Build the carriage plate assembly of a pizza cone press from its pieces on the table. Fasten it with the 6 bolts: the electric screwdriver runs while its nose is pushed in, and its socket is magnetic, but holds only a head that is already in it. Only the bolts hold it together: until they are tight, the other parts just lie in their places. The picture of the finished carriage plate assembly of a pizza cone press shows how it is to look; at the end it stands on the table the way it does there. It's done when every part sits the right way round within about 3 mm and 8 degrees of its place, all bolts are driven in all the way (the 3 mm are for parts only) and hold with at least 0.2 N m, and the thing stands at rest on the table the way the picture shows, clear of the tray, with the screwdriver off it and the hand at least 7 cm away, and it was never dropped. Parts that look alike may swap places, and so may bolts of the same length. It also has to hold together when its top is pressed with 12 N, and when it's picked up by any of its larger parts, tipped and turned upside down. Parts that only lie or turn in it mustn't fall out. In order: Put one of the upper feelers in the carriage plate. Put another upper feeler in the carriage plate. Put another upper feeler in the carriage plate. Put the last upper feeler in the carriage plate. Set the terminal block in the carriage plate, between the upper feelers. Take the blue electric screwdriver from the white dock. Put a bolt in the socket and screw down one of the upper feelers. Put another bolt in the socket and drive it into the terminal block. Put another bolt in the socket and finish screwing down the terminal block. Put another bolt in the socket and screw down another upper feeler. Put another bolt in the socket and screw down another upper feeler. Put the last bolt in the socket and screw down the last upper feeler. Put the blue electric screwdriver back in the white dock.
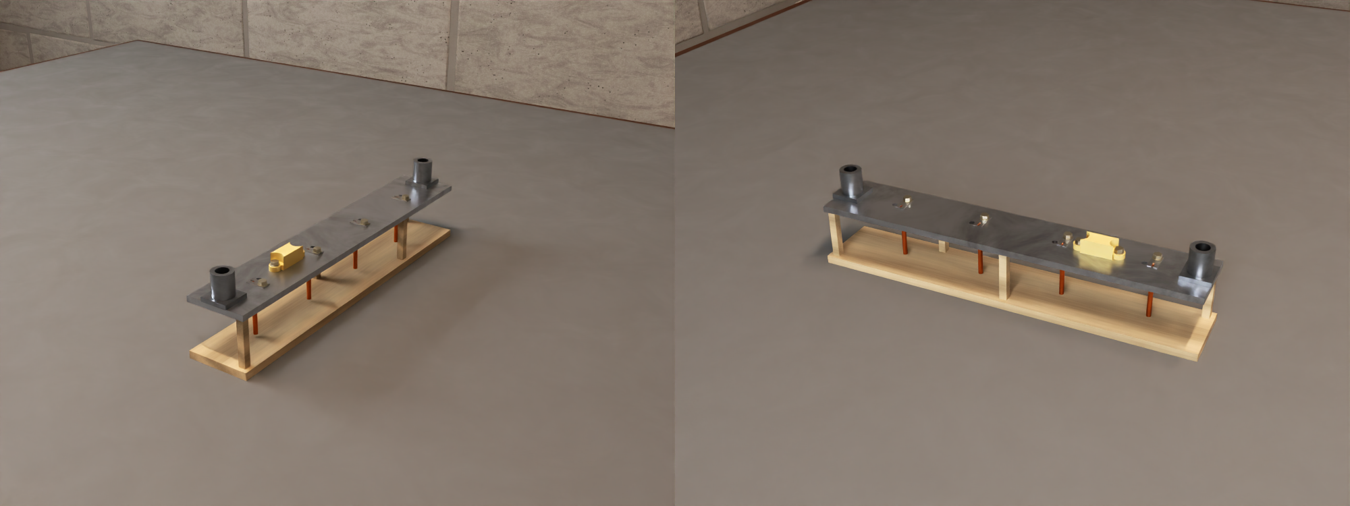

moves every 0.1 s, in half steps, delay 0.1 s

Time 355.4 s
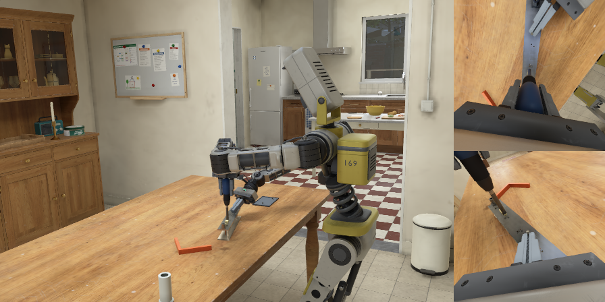C511 R502665732439553441430499572002e602610773 L496638704499600500594501465036e494584633

hold
hold
hold
hold
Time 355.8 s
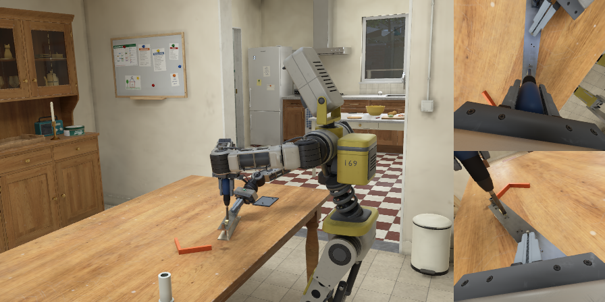C511 R502665732439553441430499572002e602610773 L496638704499600500594501465036e494584633

hold
hold
hold
hold
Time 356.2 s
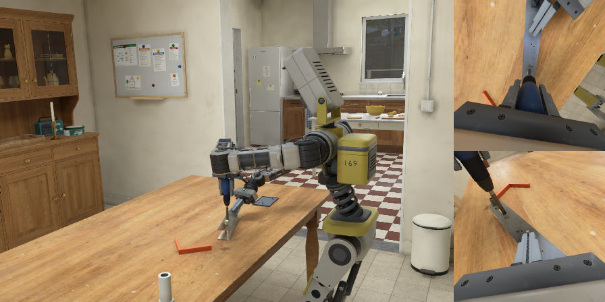C511 R502665732439553441430499572002e602610773 L496638704499600500594501465036e494584633

hold
hold
hold
hold
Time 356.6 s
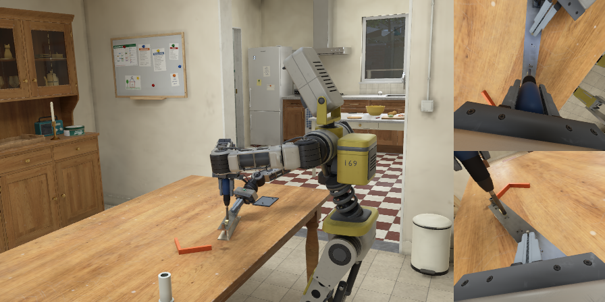C511 R502665732439553441430499572002e602610773 L496638704499600501594501466036e494584633

hold
hold
hold
hold
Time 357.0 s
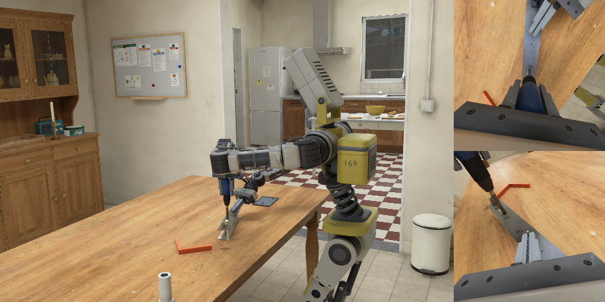C511 R502665732439553441430499572002e602610773 L496638704499600500594501465036e494584633

hold
hold
hold
hold
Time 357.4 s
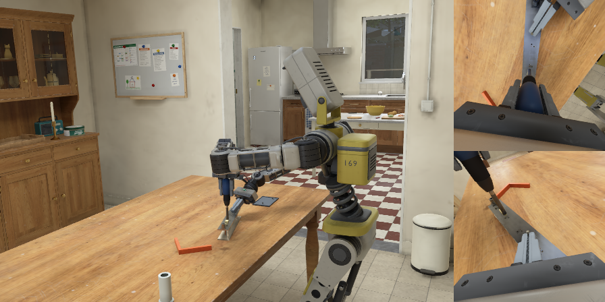C511 R502665732439553441430499572002e602610773 L496638704499600500594501465036e494584633

L500506500
L500502500
L500494500
L500484500
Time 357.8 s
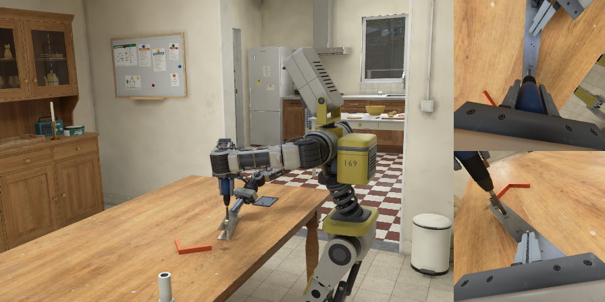C511 R502665732439553441430499572002e602610773 L496637704499600500594501465036e494584633

L503468499501500498500
R498500499 L507448500505500496500
R498490499e495484504 L516438508513500494500
R499480497 L525432514517500492500
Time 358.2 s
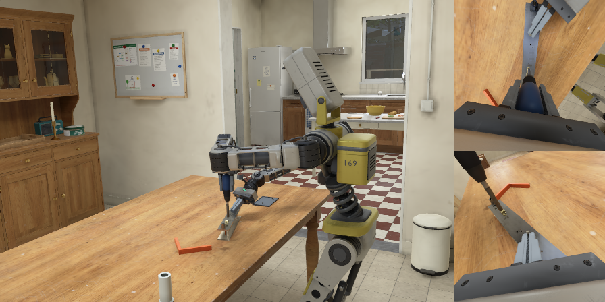C511 R502665732439553441430499572002e602610773 L497631704500600502594500465036e493581632

R505470489499494502500 L532432513520500491500
R514468478496486502500 L536440511523500491500
R521466464493476503500 L528458509517500492500
R526472452490468505500 L518476505510500495500
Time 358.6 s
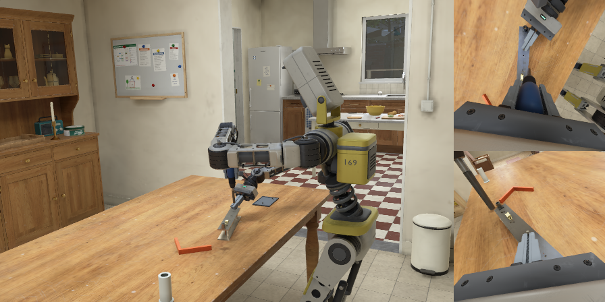C511 R503659729441552438427499568002e602606775 L503618707506598517594500465036e492578628

R528480449488466507500 L508488503505500496500
R525486454489470510500 L502496501
R517492466490478508500
R510496478492486505500
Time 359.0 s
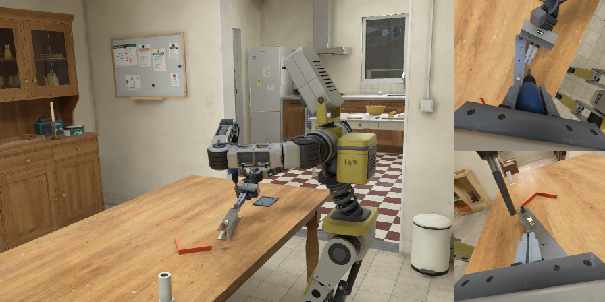C511 R508655720454545424414500552002e601609773 L506615708509597522594499465036e492577627

R505498489
R502500497500498500500
L500498500502500501500
hold
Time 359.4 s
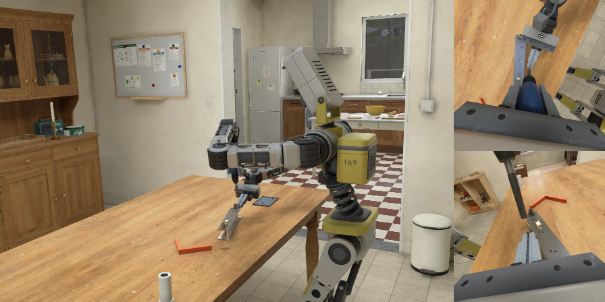C511 R510654716460541418410499544002e600611772 L506615708510597521594499465036e492578627

hold
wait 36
L501500498
L504510500
L506524502
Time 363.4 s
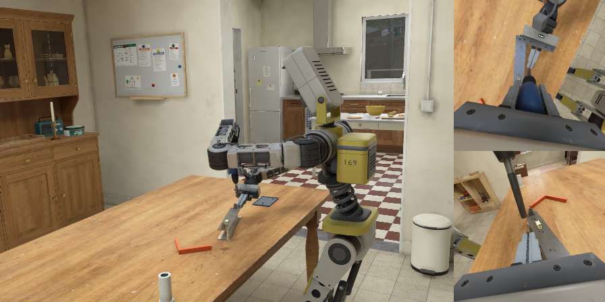C511 R510654716460541418410499544002e600611772 L506615708509597522594499465036e492578626

L504528505
L503524507
L502516504
R500498500 L501512503
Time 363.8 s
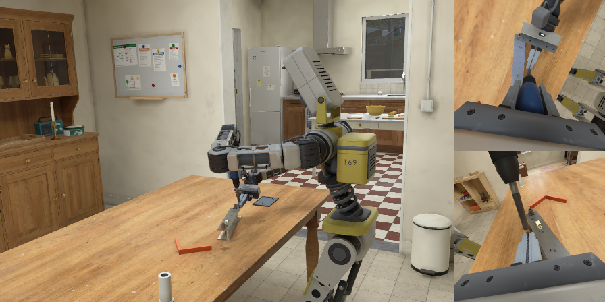C511 R510654716460541418410499544002e600611772 L507620709509597522594499465036e492580627

L501508503
L502508504
L502510504
L501514503
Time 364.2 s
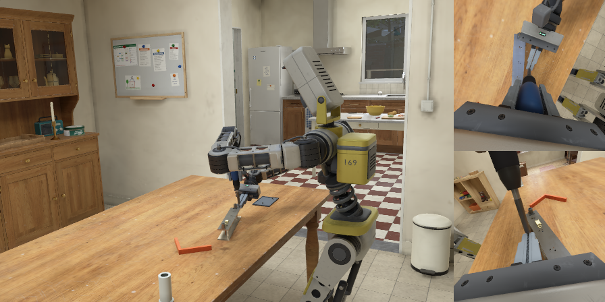C511 R510654716460541418410500544002e600611772 L507623709509597522594499465036e492581627

hold
L502508501
hold
hold
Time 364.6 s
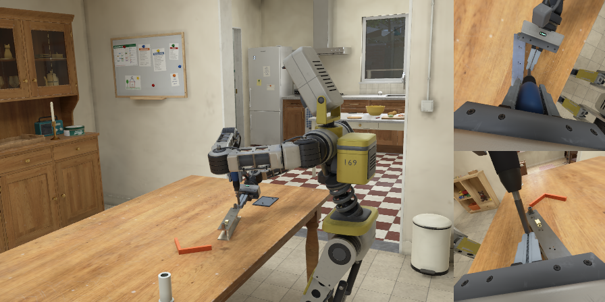C511 R510655717460542419410500544002e600610772 L507624710509597522594499465036e492582627

L500502500
L501496498
L501496498
L501496498
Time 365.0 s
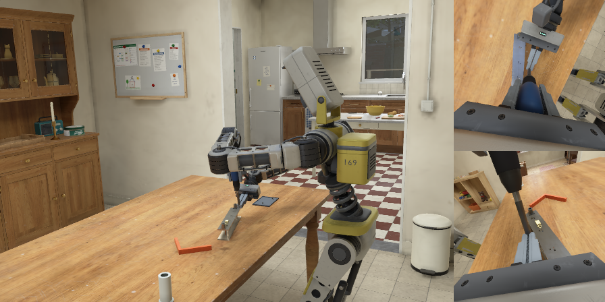C511 R510654716460541418410499544002e600610772 L507623709509597522594499465036e492582627

hold
L500498500
hold
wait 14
R500500500500500500514
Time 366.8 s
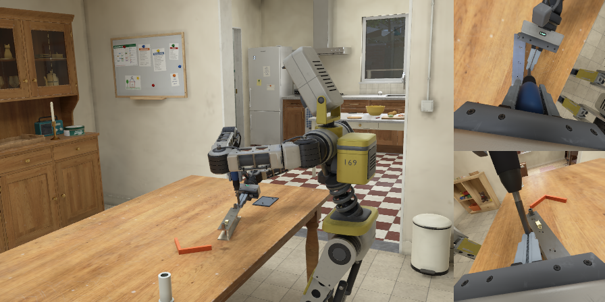C511 R510654716460541418410499544002e600610772 L507623709509597522594499465036e492582627

R500500500500500500508
hold
hold
hold
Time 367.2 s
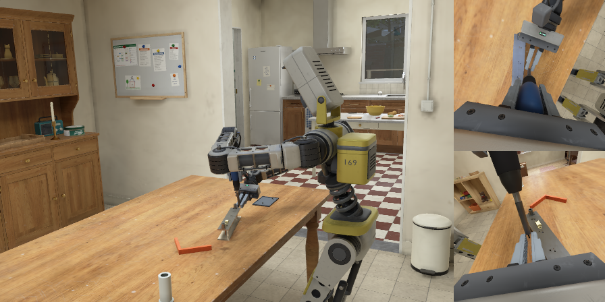C511 R510654716460541418410499544010e600610772 L507623709509597522594499465036e492582627

hold
R502500501
R504498505 L498494499
R507492514 L495490497497500501500
R511488526500502496500 L490492493492500505500
R517488540500506486500 L481504492486500507500
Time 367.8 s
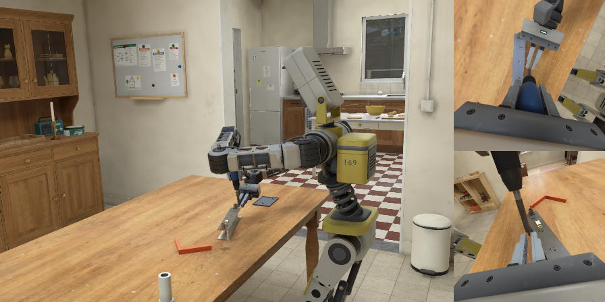C511 R510654717460541418410500544010e601610772 L507623709509597522594499465036e492581627

R524492551499512473500 L472520491479500510500
R526498560499520457500 L472534491476500511500
R527508565501530443500 L476542494480500509500
R528512568502538435500 L482536495487500506500
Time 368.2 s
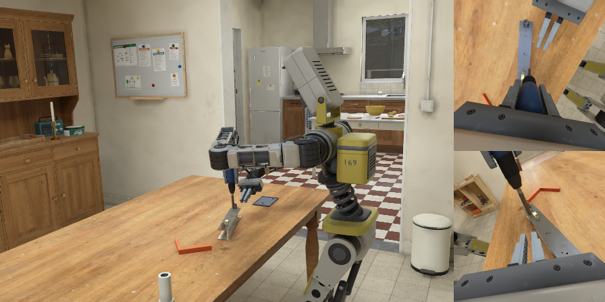C511 R515652728461548422416517552010e605604777 L501626707502600507594500465036e493579632

R529514569502544430500e508444522 L492524497
R529514569502550430500 L498510499499500502500
R529516569505554434500 L500502500
R530516567507556438500
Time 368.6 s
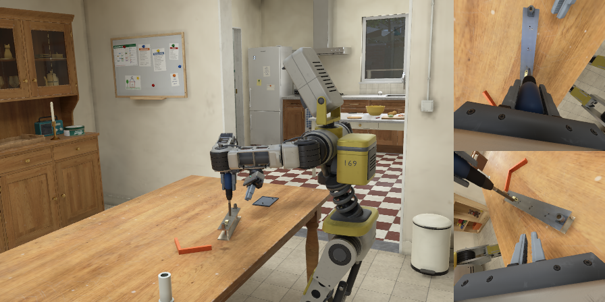C511 R521655743467567434455550574010e607593781 L499632706500600501594501465036e494582635

R529516566508560441500 L500498500
R526514570508562443500
R525514571510566447500
R526514570513568451500
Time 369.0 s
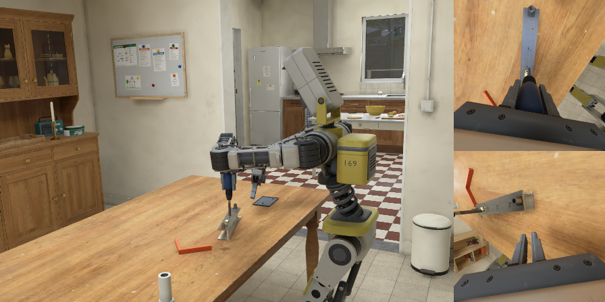C511 R527657756474582449507555583010e608585783 L499632706500600501594501465036e494581635

R528514571515570455500
R530512572517572459500e493468500
R530510572519574463500
R528510571521574468500
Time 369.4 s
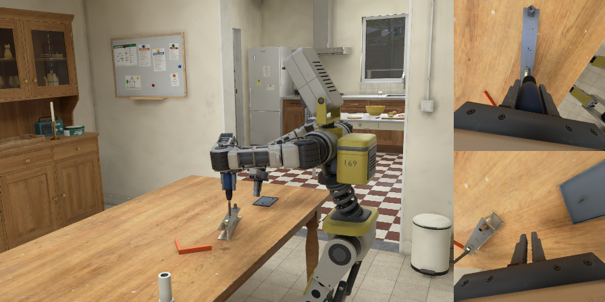C511 R534661773485594471570531564010e607579783 L499632706500600501594501465036e494581634

R528512571521576471500
R527516565522572476500
R525522554521560483500
R519528541516546489500e492512497
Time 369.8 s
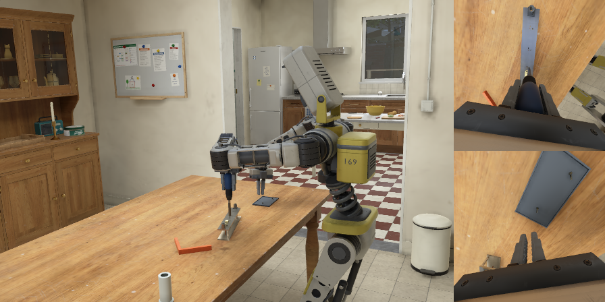C511 R539663787494599489596508525010e606575783 L499632706500600501594501465036e494581634

R513534525512528493500
R507534512505514496500
R502526504
R500516500
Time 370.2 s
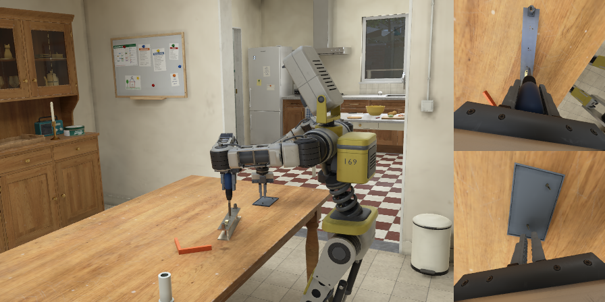C511 R543670795501600500600499496010e603578782 L499632706500600501594501465036e494581634

hold
hold
hold
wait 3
R500500500
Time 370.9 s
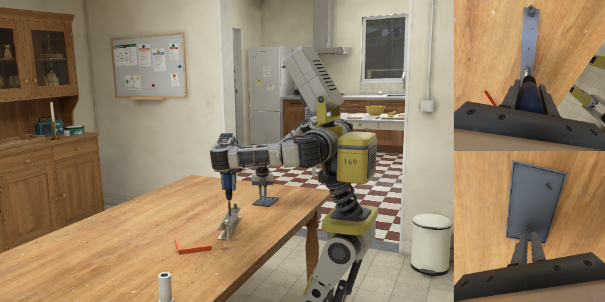C511 R543672795501600500600499496010e603579782 L499632706500600501594501465036e494581634

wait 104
R500502500 L500500500
R500506500 L500506500
R498512499 L500512500
R498518499 L499510502
R499522497 L497506501
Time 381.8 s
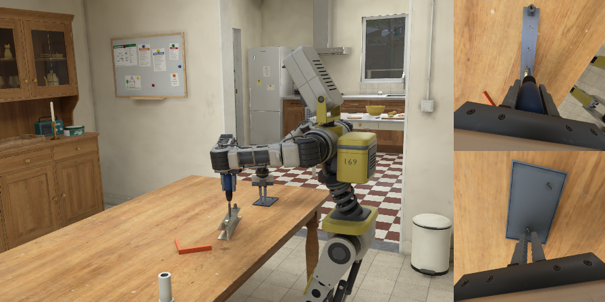C511 R543674795501600500600499495010e602580782 L499634706500600501594501465036e494581634

R501520498
R500516500 L498500499
R499512502 L502500497
hold
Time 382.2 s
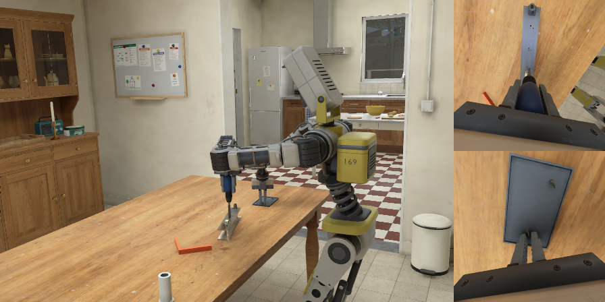C511 R543678794501600500600499496010e601582781 L498635707500600501594501465036e494582634

R500502500
R500502500502500501490 L499500502
L497500501
hold
